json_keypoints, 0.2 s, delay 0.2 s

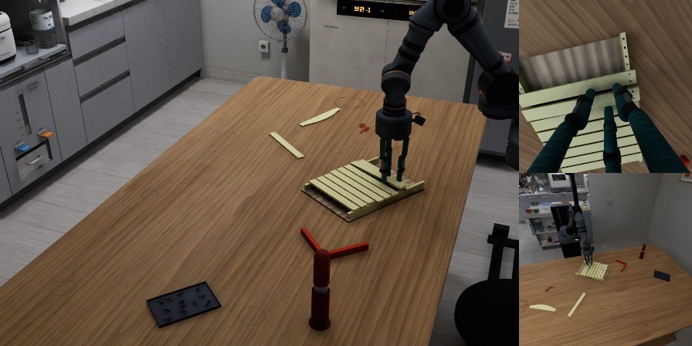R 457 184 53, -4 2 -100, -100 4 4, 35. Base. Camera 183 1760 945, 35 -80 -49, -92 -39 -2
{"arm": {"points": [461.8, 181.7, 172.7, 484.5, 183.3, 51.6, 429.1, 185.4, 54.0]}, "base": [0.0, 0.0, 0.000]}

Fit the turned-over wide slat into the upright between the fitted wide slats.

{"arm": {"points": [460.7, 182.9, 168.3, 481.2, 184.6, 47.4, 430.5, 186.4, 49.5]}}
